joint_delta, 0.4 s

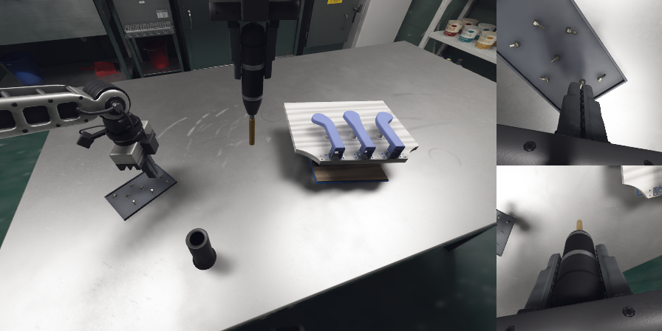R joints 115 15 -95 76 113 -97 63, 469 -37 1064, 0 0 -100, -4 -100 0, 37. L joints 87 41 -106 85 -88 69 128, 501 212 795, 2 -7 -100, 100 -9 2, 2. Torso joints 354. Base. Head -4 48. Camera 119 -6 1225, 67 -5 -74, -7 -100 0

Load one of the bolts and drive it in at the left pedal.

R501500501500500499500490 L465527562530559448185499 B500500500 E499500
